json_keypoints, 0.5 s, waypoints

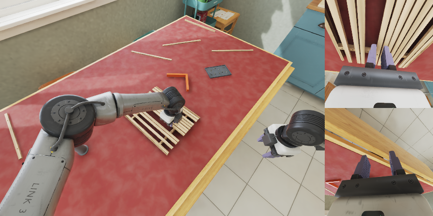R 329 -421 128, 0 -1 -100, -98 20 0, 50. L 531 -99 52, -1 -1 -100, 62 -78 0, 16. Base. Head -9 57. Camera 229 -11 648, 54 -8 -84, -15 -99 0
{"right": {"points": [329.4, -420.0, 247.9, 363.5, -427.7, 127.9, 295.2, -413.6, 127.8]}, "left": {"points": [531.9, -97.4, 171.7, 541.8, -112.7, 51.8, 519.5, -84.8, 51.7]}, "base": [0.0, 0.0, 0.000], "head": [-0.154, 0.994]}

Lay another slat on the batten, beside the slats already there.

{"right": {"points": [329.7, -420.2, 247.8, 363.7, -427.9, 127.8, 295.4, -413.8, 127.8]}, "left": {"points": [532.9, -96.9, 208.9, 542.9, -112.2, 89.0, 520.6, -84.3, 88.9]}, "base": [0.1, 0.0, 0.000], "head": [-0.153, 0.995]}
